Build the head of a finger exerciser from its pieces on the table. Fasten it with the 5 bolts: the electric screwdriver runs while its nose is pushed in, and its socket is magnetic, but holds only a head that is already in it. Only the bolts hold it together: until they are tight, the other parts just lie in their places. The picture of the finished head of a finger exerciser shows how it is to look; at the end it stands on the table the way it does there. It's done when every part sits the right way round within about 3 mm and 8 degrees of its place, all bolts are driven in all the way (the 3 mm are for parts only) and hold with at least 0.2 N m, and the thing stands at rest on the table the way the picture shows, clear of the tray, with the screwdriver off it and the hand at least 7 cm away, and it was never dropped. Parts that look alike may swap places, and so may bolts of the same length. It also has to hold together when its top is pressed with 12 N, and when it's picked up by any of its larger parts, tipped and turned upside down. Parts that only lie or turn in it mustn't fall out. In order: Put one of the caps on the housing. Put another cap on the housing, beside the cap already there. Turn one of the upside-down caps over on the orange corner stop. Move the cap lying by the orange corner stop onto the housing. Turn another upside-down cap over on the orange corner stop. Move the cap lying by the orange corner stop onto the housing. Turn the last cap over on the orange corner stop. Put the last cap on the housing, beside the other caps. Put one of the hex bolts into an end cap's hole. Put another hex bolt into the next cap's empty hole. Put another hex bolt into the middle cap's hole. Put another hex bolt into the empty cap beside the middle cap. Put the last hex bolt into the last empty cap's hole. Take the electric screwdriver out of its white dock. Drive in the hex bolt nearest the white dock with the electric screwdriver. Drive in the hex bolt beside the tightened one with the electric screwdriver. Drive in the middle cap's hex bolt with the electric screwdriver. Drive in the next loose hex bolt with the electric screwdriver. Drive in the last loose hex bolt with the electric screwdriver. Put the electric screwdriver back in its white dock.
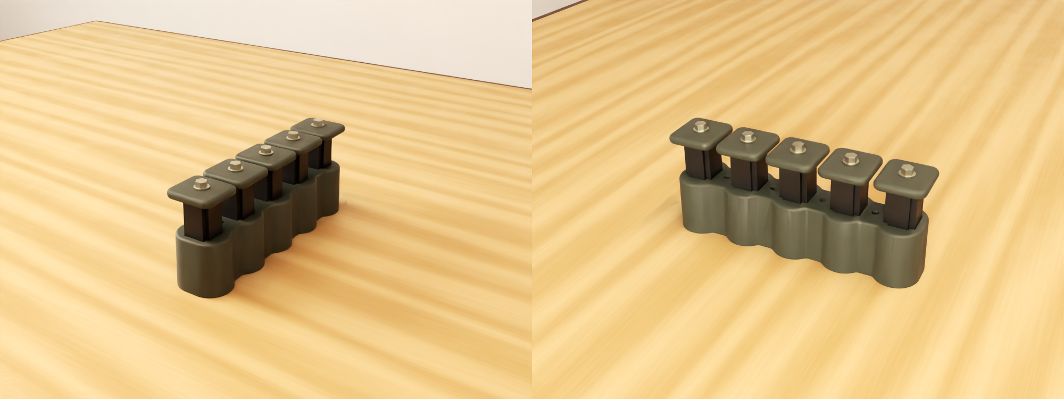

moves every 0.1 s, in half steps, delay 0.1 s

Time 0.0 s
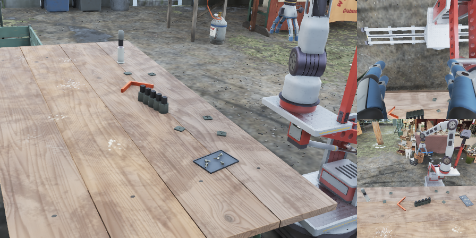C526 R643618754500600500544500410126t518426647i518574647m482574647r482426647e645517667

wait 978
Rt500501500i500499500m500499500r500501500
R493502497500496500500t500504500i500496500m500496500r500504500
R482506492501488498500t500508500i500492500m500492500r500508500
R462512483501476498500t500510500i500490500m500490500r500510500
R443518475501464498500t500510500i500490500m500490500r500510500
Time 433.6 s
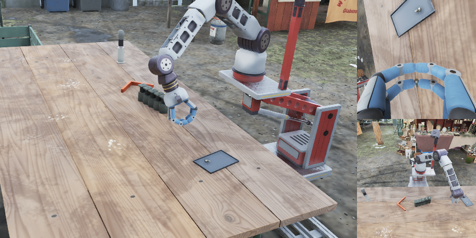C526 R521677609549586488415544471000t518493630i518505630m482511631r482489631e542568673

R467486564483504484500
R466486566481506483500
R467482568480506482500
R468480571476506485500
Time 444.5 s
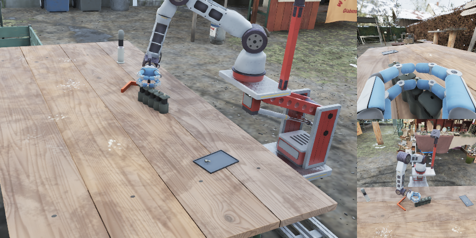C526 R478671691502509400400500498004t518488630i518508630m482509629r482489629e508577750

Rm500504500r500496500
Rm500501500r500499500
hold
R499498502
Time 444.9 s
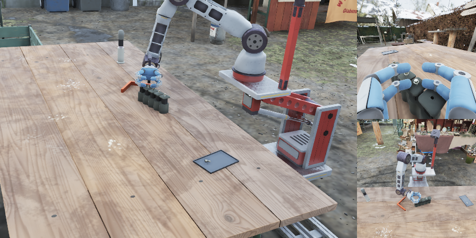C526 R478671691502509400400500498020t518482631i518518631m482518630r482482630e508577750

R500498504
R501494513502500501500
R500488520504500500500
R500480524
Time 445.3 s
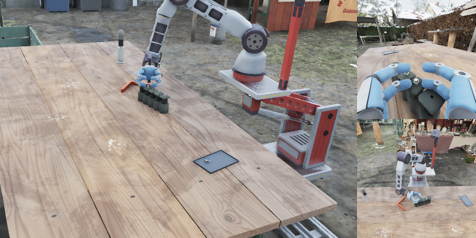C526 R478670693502510400400499498020t518482631i518518631m482518631r482482630e509575752

R500474524
R499472522
R499476517
R500486511
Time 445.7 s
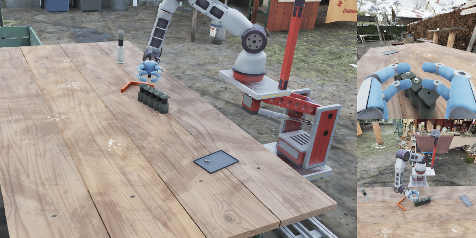C526 R478666697502511401400500498020t518482631i518518631m482518631r482482630e511571754

R500494504
hold
hold
hold
R500500500
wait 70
Rt500502500i500499500m500499500
R502498495502498496500t500502499i500499499r500501500
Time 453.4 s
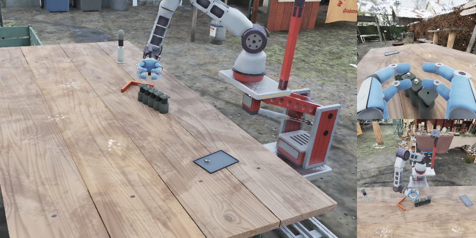C526 R478664698502511401400500498020t518482631i518518631m482518631r482482630e512570755

R504494486504494491500t500504498i500494498m500495498r500505498
R511486470508488482500t500507496i500489495m500490495r500510495
R518480455514484473500t500509495i500486493m500486493r500513493
R524474441520478465500t500498502i500503502m500502502r500498502
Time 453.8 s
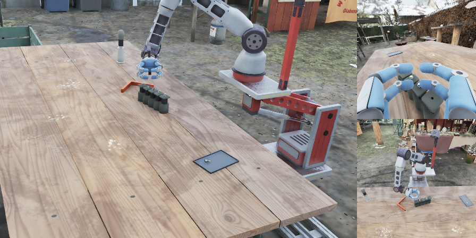C526 R480662694509514401401509492007t518488628i518511628m482511628r482488627e513568752

R529474432525476459500i500507504
R531478426530474459500
R535484428534476458500
R533492432537478462500
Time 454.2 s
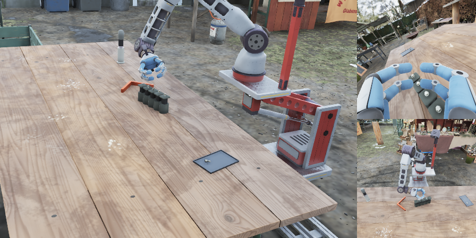C526 R487658680531527409410538481014t518485631i518515630m482515630r482485630e516561741

R531496435538482464500
R529502441538484469500
R527506444539486472500
R525508450538488478500
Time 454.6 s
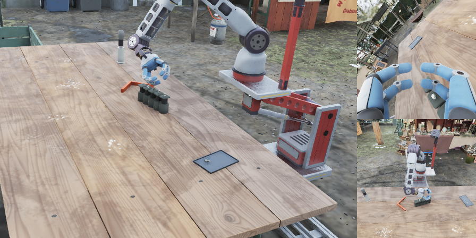C526 R494658668550540423424563484015t518484631i518515630m482515631r482484630e520559728

R523508453537492482500
R521508459533494484500
R518510460533494486500
R515510461531496490500
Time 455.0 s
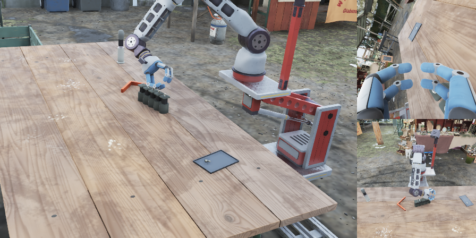C526 R499660659560551438434575497015t518484631i518515630m482515631r482484630e522558718

R513510462529498493500
R512510464528498495500
R513510466529498493500
R514510465530500496500
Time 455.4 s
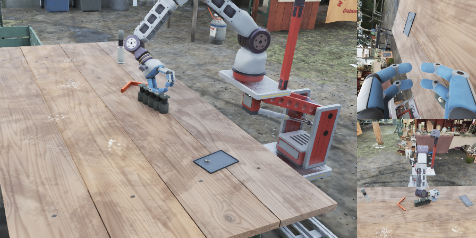C526 R502663652564559451438577512015t518484631i518515630m482515631r482484630e524559709

R513510462529500498500
R513510457530502501500
R511514457532504501500
R514514454536506503500
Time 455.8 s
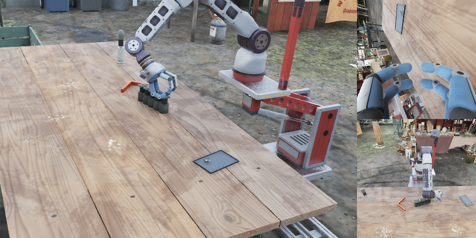C526 R504665645564568465439574529015t518484631i518515630m482515631r482484630e527561701

R516518450537506506500
R520518441539508511500
R521520435540512514500
R524518423540516518500
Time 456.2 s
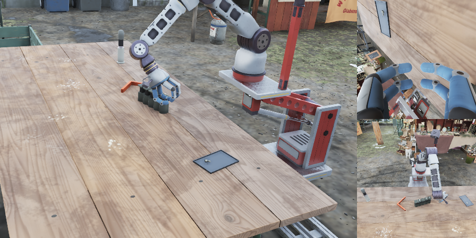C526 R508669634559578481438560551015t518484631i518515630m482515631r482484630e531563691

R525520415541520521500
R530522408539522526500
R529528406533524528500
R532524405528526530500
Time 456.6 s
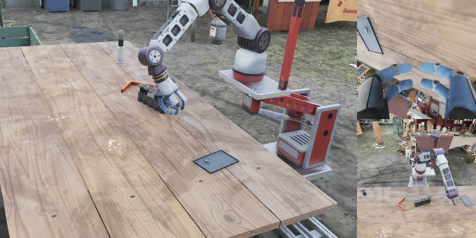C526 R513674617544590497439532572015t518484631i518515630m482515631r482484630e539566678

R534524406523526532500
R537520407516526533500
R539524408510526531500
R542524407505526528500
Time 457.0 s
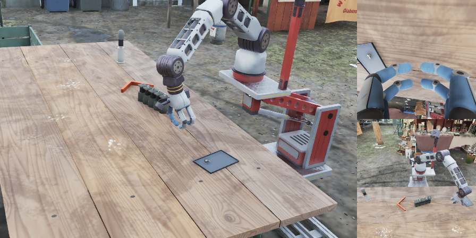C526 R520679598524597505449508586015t518484631i518515630m482515631r482484630e550571665

R544526408502526529500
R547528409498526528500
R554528410495524526500
R552528418492522523500
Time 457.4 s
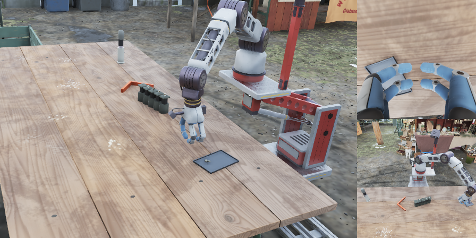C526 R528684580506600503465499594015t518484631i518515630m482515631r482484630e560578655

R547526429491520520500
R535522448493516515500
R525516465496510509500
R511508481498504505500
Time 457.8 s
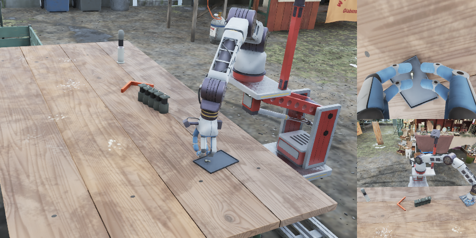C526 R537689566493600499478500598015t518484631i518515630m482515631r482484630e570586647

hold
R501498498
hold
hold
hold
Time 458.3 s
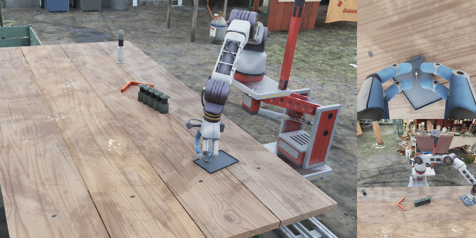C526 R538690565492600498478500598015t518484631i518515630m482515631r482484630e571586646

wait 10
R500502500
R498506499
R496510498500502500500
R496514498
R496518500
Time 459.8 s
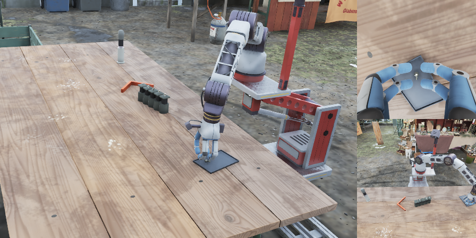C526 R537691565492600498479500598015t518484631i518515630m482515631r482484630e571587646

R494522499
R494520499
R498516499
R500510500500502500500
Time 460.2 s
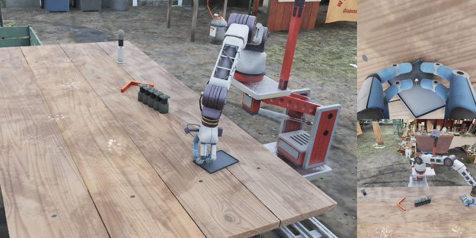C526 R536695565492600499479500598015t518484631i518515630m482515631r482484630e570590645

hold
R500502500
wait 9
Rt500504499i500498500m500498500r500502500
Rt500507500i500495500m500495500r500505500
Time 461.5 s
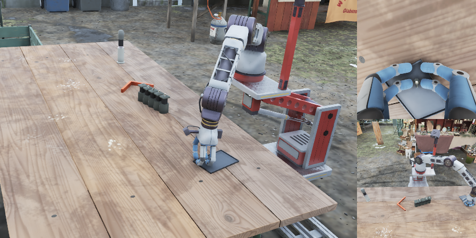C526 R536696565492600499480500598015t518484631i518515630m482515631r482484630e570591645

Rt500506500
Rt500504500i500495500m500495500r500505500
Rt500503500i500495500m500495500r500505500
Rt500503500i500495500m500500499r500499500
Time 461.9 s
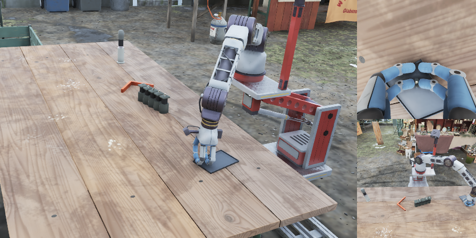C526 R536696565492600499480500598004t518491631i518511630m482511631r482488631e570591645

Rt500504500i500495500m500500499r500499499
Rt500500499i500499499m500497498r500503498
Rt500501498i500496497m500493497r500507497
Rt500502497i500495496m500492497r500509497
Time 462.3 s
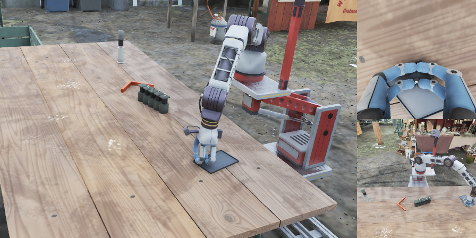C526 R536696565492600499480500598000t518494631i518507631m482511631r482488630e570591645

hold
Rm500492496r500508496
hold
hold
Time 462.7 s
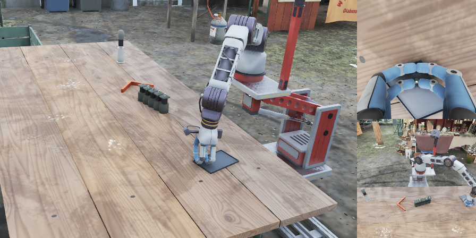C526 R536696565492600499480500598000t518494630i518506629m482511631r482489631e570591645

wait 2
R500498500
R500494500
R498488499
R498482499
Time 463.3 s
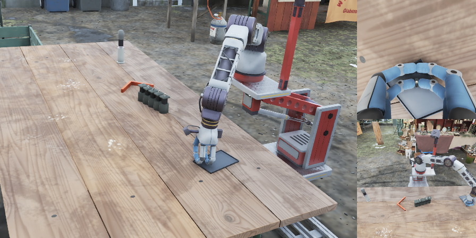C526 R536695565492600499480500598000t518494630i518506629m482511631r482489631e570591645

R500478500
R500476500
R500476500
R500484500
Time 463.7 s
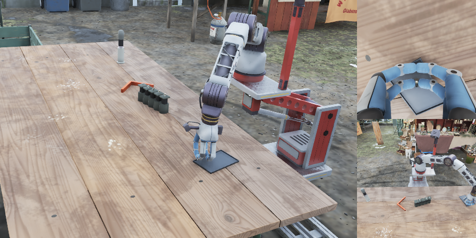C526 R536691565492600499480500598000t518494630i518506629m482511631r482489631e570588646

R500492500
hold
hold
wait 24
R498498504500498500500
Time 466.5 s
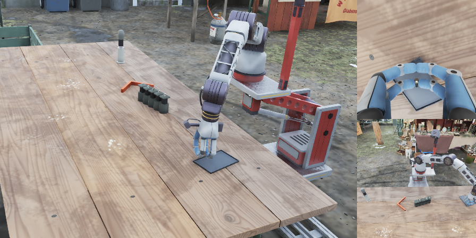C526 R536689565492600499480500598000t518494630i518506629m482511631r482489631e570587646

R494496508501496498500
R485492518501494494500
R476490529501492492500
R467486540505490489500
